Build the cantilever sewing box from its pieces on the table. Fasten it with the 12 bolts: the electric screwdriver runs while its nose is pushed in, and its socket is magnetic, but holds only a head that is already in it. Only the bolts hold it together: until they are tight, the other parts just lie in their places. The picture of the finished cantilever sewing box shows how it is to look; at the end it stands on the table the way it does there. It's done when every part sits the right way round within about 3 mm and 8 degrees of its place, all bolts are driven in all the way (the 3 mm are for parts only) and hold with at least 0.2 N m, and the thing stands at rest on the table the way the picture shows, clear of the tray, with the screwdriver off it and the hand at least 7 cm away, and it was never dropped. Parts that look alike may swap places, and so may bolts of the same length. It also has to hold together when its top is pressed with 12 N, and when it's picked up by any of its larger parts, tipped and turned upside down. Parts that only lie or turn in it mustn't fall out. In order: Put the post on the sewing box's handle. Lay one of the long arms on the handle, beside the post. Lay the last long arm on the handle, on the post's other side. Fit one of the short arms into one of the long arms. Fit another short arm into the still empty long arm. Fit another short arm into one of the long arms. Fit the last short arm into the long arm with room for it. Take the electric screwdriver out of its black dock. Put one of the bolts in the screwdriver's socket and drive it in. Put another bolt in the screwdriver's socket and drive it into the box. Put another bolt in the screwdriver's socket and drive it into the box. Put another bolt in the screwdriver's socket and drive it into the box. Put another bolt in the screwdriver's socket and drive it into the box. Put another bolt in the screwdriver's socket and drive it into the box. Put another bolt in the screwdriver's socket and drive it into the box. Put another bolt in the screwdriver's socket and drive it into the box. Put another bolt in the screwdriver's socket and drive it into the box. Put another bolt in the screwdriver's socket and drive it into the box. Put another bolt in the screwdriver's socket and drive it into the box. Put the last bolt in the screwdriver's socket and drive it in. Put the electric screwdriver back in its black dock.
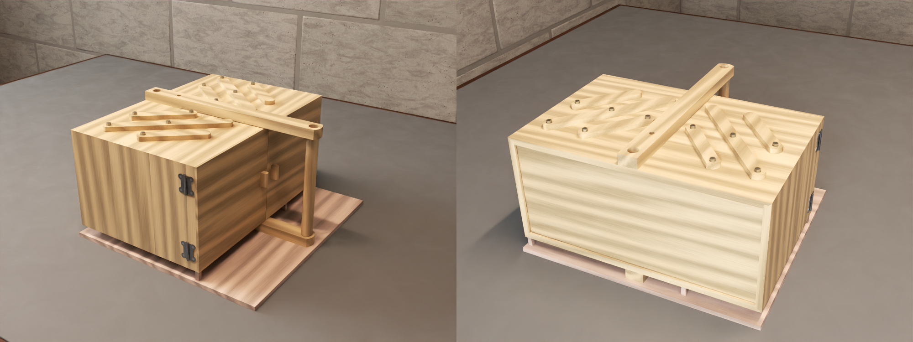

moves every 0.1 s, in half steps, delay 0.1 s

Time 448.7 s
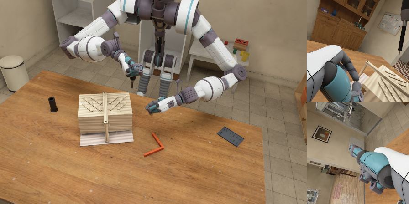C541 R509658491599500487487533406000t585617598i532552585m507545571e387697597 L511732507421553532543511589000t524454633i527429636m509446592e659717583

R427512570495480497500 L418500540481520472500
R430516572493478496500 L418500540482520470500
R432520571490480495500 L417498538482522470500
R436532570488480493500 L414500541481522472500
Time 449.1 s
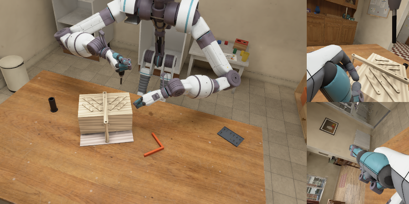C541 R494660507600496500501529404000t585617598i532552585m507545571e373692616 L495733515439571534558512581000t524454633i527429636m509446592e646721571

R438540571486482494500 L414502541481522472500
R438546571484482495500 L415500543481522472500
R441546573482482495500 L417498542481522472500
R441546573481482493500 L417498542480520470500
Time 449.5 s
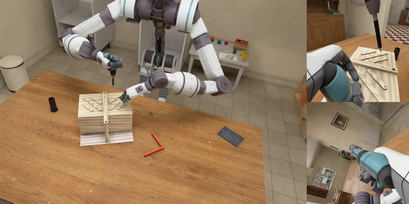C541 R481667522599493512513519403000t585617598i532552585m507545571e372701635 L478734524459586531572509569000t524454633i527429636m509446592e628725557

R444542576481484491500 L420498539481520472500
R446536577479484492500 L427498535484518476500
R451532578477484494500 L442500530488516481500
R457528570479486494500 L458500521491510486500
